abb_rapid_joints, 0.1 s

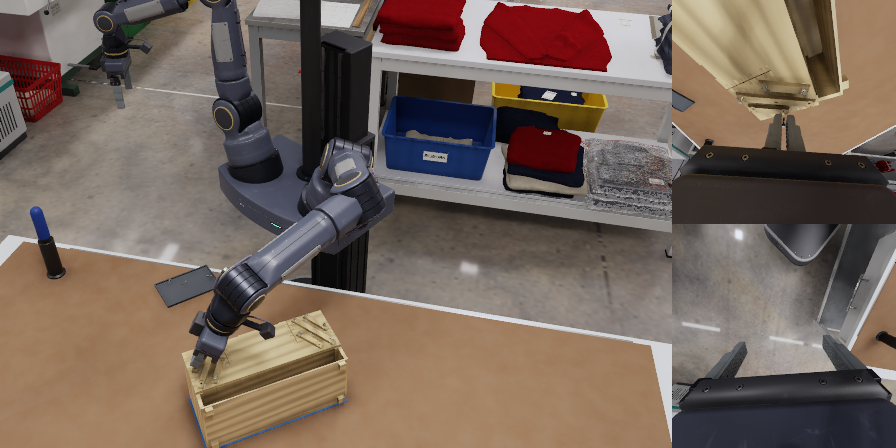R joints 81 -11 28 101 -7 73 -7, 235 -488 312, 0 0 -100, 71 71 0, 110. L joints 36 56 46 53 145 -67 121, 662 334 182, 28 -36 -89, 81 58 2, 6. Torso joints 505. Base. Camera 1134 1081 1186, -60 -51 -62, -66 75 2
T_ROB_R: MoveAbsJ [81.4,-11.3,27.8,101.5,-6.8,72.6,-7.1], vmax, fine, tool0;
T_ROB_R: g_MoveTo 109.8;
T_ROB_L: MoveAbsJ [36.1,56.1,46.3,52.6,144.8,-67.2,121.0], vmax, fine, tool0;
T_ROB_L: g_MoveTo 6.1;
Set_torso [505.3];
Set_base [0.0,0.0,0.0];

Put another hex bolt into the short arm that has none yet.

T_ROB_R: g_MoveTo 110.0;
T_ROB_L: MoveAbsJ [36.1,56.0,46.1,52.8,144.7,-67.0,121.1], vmax, fine, tool0;
T_ROB_L: g_MoveTo 0.1;
Set_base [0.0,0.1,0.0];
